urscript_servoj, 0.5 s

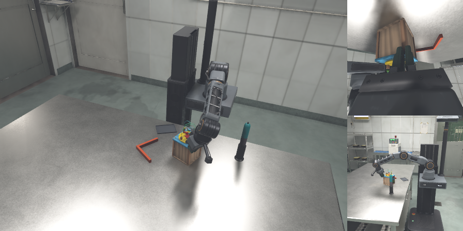R joints 82 63 50 -19 86 139, 77 -561 122, -37 27 -89, -59 -81 0, 6. Torso joints 480. Base. Camera 270 -1441 872, -27 80 -54, 94 35 5
servoj([1.4286, 1.1065, 0.8809, -0.3337, 1.5086, 2.4213])
rq_move(239)
set_torso([0.480])
set_base([0.000, 0.000, 0.0000])

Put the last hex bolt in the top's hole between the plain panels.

rq_move(198)
